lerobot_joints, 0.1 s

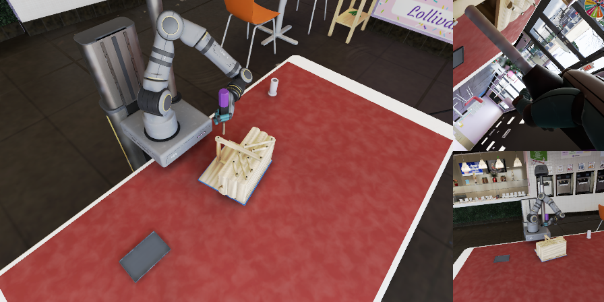R joints -112 28 -62 122 -42 95 42, 280 73 278, -34 -93 -10, 94 -34 -8, 0, tips 31 55 85, 16 29 61, 5 28 60. Torso joints 516. Base. Camera 761 -390 946, -40 46 -79, 74 67 1
{"j1.pos": -112.3, "j2.pos": 28.5, "j3.pos": -62.0, "j4.pos": 122.1, "j5.pos": -41.9, "j6.pos": 94.5, "j7.pos": 42.2, "grip.pos": 0, "thumb_x.pos": 31.0, "thumb_y.pos": 55.0, "thumb_z.pos": 85.2, "index_x.pos": 16.4, "index_y.pos": 28.6, "index_z.pos": 61.2, "middle_x.pos": 5.0, "middle_y.pos": 27.8, "middle_z.pos": 60.4, "t1.pos": 516.2, "forward.pos": 0.0, "left.pos": 0.0, "turn_left.pos": 0.0}

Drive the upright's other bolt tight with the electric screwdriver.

{"j1.pos": -115.0, "j2.pos": 24.8, "j3.pos": -64.3, "j4.pos": 126.6, "j5.pos": -43.9, "j6.pos": 94.4, "j7.pos": 45.0, "grip.pos": 0, "thumb_x.pos": 28.9, "thumb_y.pos": 61.6, "thumb_z.pos": 81.0, "index_x.pos": 17.5, "index_y.pos": 36.6, "index_z.pos": 43.2, "middle_x.pos": 4.7, "middle_y.pos": 37.8, "middle_z.pos": 46.9, "t1.pos": 516.3, "forward.pos": 0.2, "left.pos": -0.1, "turn_left.pos": 0.0}
